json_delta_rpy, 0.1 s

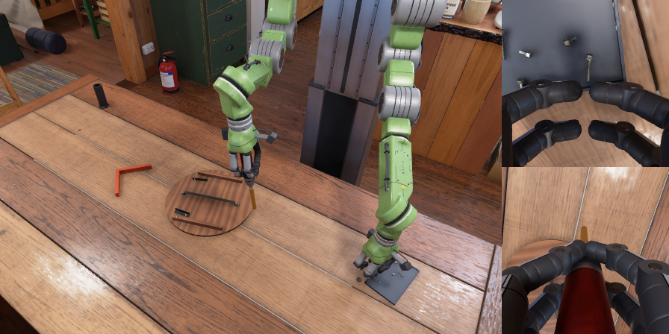R 528 -19 1045, -2 14 -99, 97 25 2, 0, tips 19 -5 145, 18 6 145, -18 9 145, -18 -11 146. L 441 354 784, 0 -1 -100, 90 -43 0, 5, tips 18 10 131, 18 -10 131, -18 -11 130, -18 11 130. Base. Camera 1107 384 1710, -61 -42 -68, -56 83 0

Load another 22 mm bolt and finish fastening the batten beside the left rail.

{"left": {"position": {"x": 1.6, "y": 2.1, "z": -3.1}}}
